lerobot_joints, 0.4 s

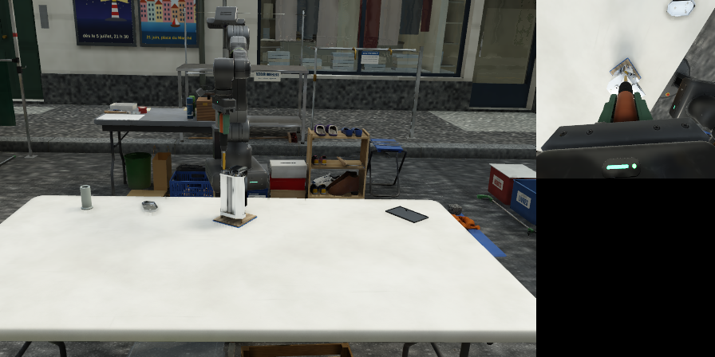R joints 9 21 77 0 82 67, 500 -136 1126, 0 1 -100, -97 -24 0, 29. Torso joints 445. Base. Camera 2268 -432 1518, -92 25 -31, 25 97 2
{"j1.pos": 9.1, "j2.pos": 20.6, "j3.pos": 76.7, "j4.pos": 0.1, "j5.pos": 82.4, "j6.pos": 67.0, "grip.pos": 27, "t1.pos": 445.0, "forward.pos": 0.0, "left.pos": 0.0, "turn_left.pos": 0.0}

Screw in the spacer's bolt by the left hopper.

{"j1.pos": 9.1, "j2.pos": 20.8, "j3.pos": 77.1, "j4.pos": 0.1, "j5.pos": 82.0, "j6.pos": 67.0, "grip.pos": 0, "t1.pos": 444.8, "forward.pos": 0.0, "left.pos": -0.1, "turn_left.pos": 0.0}
